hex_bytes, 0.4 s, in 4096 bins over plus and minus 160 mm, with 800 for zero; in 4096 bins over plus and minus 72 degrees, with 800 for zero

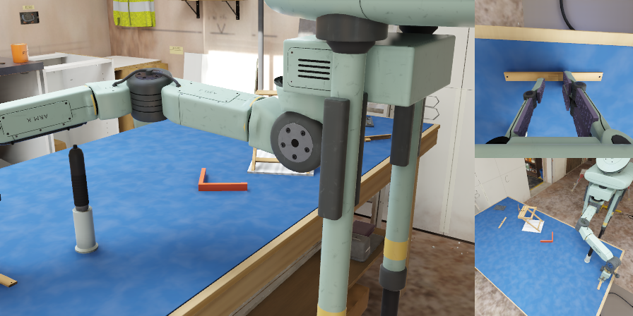R -502 494 908, 0 100 0, -83 0 55, 32. Base. Camera 529, 0 32 95, 100 1 0

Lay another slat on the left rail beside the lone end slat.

7F37FE85A800800800BB0800800800
